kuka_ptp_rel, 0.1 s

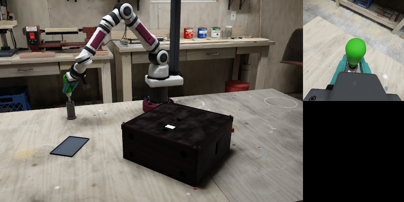R joints 68 36 104 -78 62 110, 0 -460 150, -61 -35 -71, -50 87 1, 29. Camera 1333 -389 553, -91 24 -34, 26 97 0

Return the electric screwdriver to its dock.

PTP_REL {A1 -0.05, A2 1.22, A3 -0.15, A4 -0.58, A5 -0.55, A6 1.42}
GRIP(0.0)
